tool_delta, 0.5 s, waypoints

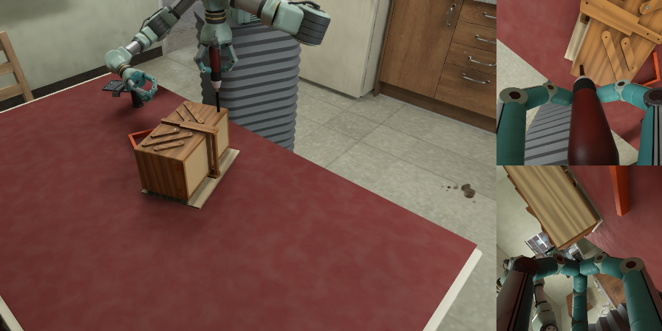R -366 708 1347, 68 27 -68, 51 49 71, 0, tips 0 -7 132, 7 4 133, -6 5 133. L -96 525 1157, 0 100 -3, -85 -2 -52, 29, tips 0 31 132, 17 -7 131, -17 -6 131. Base. Camera 835, 0 61 79, 100 1 0

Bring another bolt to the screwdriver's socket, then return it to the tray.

R500500500t500504496i497498498m506495495 L499507497501499500507t500504503i503499500m498498500 B500500500
